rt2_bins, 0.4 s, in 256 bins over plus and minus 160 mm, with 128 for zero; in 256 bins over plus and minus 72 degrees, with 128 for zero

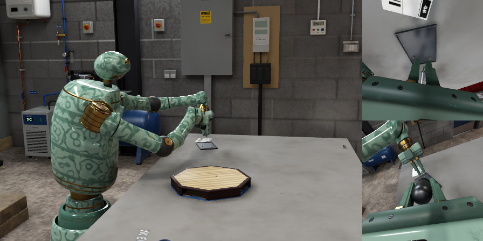R 583 265 927, 26 90 -35, 95 -31 -7, 36. L 616 436 831, 7 -48 -87, 95 -24 21, 15. Base. Camera 417 -1952 1373, 3 98 -19, 100 -3 -2

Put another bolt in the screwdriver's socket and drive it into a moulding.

0 135 77 163 124 129 128 195 137 107 130 148 129 64 221 128 128 128
